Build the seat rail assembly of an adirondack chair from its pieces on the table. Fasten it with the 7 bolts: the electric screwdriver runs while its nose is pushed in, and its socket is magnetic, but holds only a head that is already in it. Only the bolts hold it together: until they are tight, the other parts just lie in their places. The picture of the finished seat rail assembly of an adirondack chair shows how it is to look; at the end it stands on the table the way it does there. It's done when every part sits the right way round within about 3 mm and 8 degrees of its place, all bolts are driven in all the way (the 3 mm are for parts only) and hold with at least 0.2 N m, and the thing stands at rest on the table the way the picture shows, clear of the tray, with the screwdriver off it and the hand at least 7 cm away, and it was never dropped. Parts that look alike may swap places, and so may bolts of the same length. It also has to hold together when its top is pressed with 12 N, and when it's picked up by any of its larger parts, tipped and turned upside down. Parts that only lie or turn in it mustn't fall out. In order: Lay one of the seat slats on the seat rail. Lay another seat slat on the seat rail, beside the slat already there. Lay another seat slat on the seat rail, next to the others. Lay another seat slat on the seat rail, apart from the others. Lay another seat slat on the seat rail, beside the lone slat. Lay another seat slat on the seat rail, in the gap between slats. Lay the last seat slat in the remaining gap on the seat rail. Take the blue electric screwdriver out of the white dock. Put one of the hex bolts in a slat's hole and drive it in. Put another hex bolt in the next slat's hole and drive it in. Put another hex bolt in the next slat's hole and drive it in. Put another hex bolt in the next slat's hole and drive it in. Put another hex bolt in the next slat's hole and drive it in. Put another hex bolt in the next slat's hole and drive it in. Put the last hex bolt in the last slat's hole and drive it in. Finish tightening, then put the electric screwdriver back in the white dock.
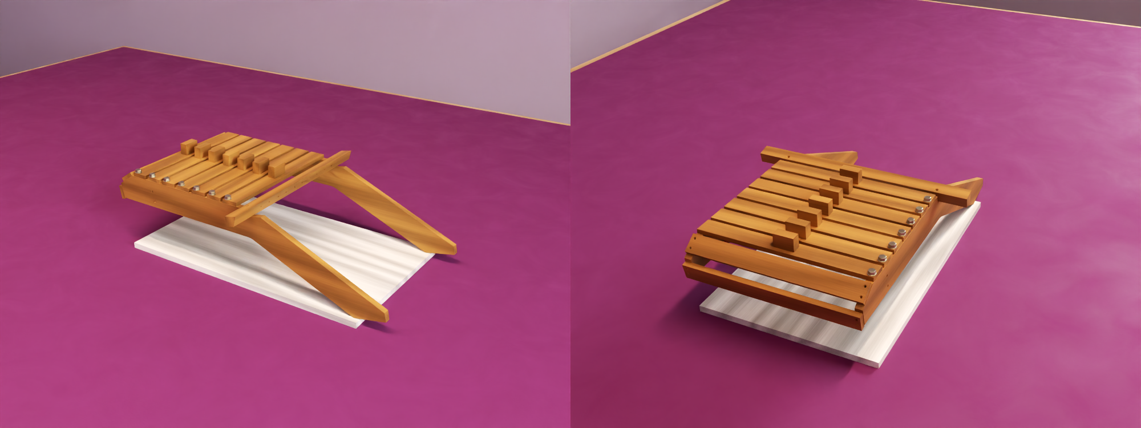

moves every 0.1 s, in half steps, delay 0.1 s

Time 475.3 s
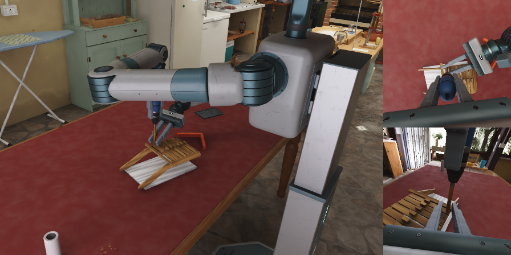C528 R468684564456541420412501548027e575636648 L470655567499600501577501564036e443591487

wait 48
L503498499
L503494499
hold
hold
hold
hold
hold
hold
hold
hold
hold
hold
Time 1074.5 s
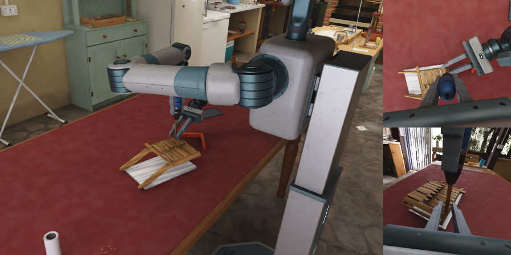C528 R490685582456540419412501548027e601641653 L492657586499600501576500565036e450593512

hold
hold
hold
hold
hold
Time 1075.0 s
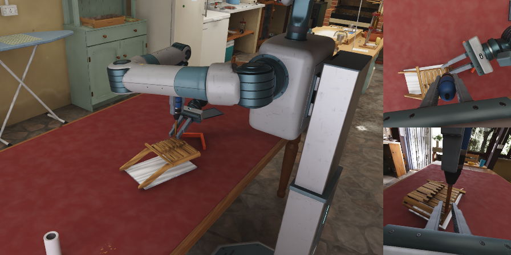C528 R490685582456540419412501548027e601641653 L492657586499600501576500565036e450593512

hold
hold
hold
hold
hold
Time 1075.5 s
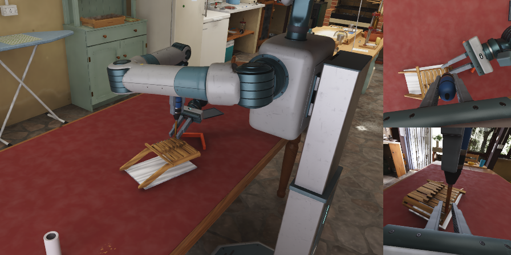C528 R490685582456540419412501548027e601641653 L492657586499600501576500565036e450593512

hold
hold
hold
hold
hold
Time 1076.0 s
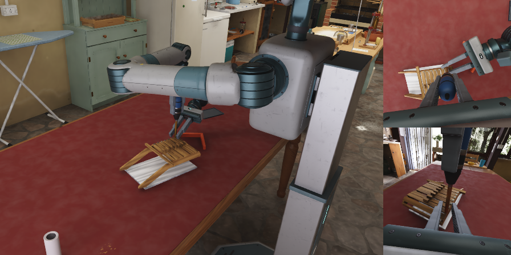C528 R490685582456540419412501548027e601641653 L492657586499600501576500565036e450593512

hold
hold
hold
hold
hold
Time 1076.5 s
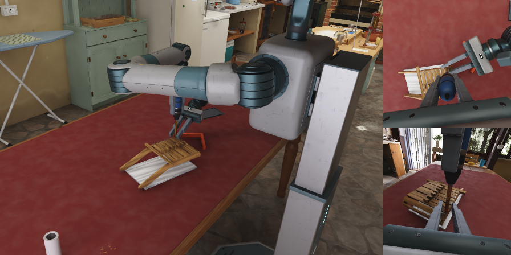C528 R490685582456540419412501548027e601641653 L492657586499600501576500565036e450593512

hold
hold
hold
hold
hold
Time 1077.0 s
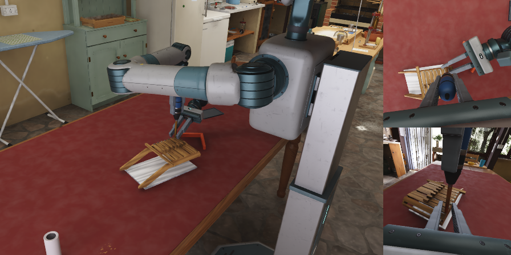C528 R490685582456540419412501548027e601641653 L492657586499600501576500565036e450593512

hold
hold
hold
hold
hold
